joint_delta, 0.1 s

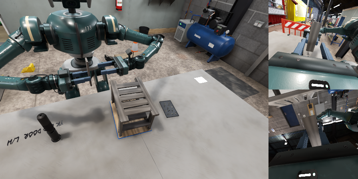R joints 57 53 -66 118 -28 31 -79, 386 -9 333, -1 100 0, -100 -1 -1, 37. L joints 69 66 -76 120 -10 36 -90, 385 65 360, 1 -100 -1, -100 -1 0, 52. Torso joints 398. Base. Camera 913 -41 735, -63 36 -69, 41 91 10

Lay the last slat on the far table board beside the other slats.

R500500500500500500500494 L500463500498491473502498 B500500500
